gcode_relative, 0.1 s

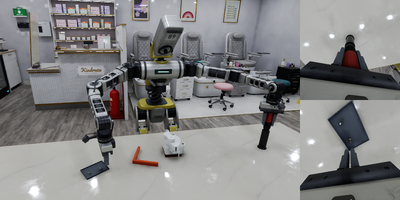R 528 -384 44, 0 0 -100, -98 -19 0, 6. L 502 511 161, 0 1 -100, -50 -86 -1, 33. Base. Camera 1327 -342 645, -92 19 -34, 20 98 1

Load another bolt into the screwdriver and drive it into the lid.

T1 G91 G1 X-1.2 Y-4.5 Z-5.3 A0.0 B0.0 C0.0 S8.2
T2 G91 G1 X0.0 Y0.0 Z0.0 A0.0 B0.0 C0.0 S26.8
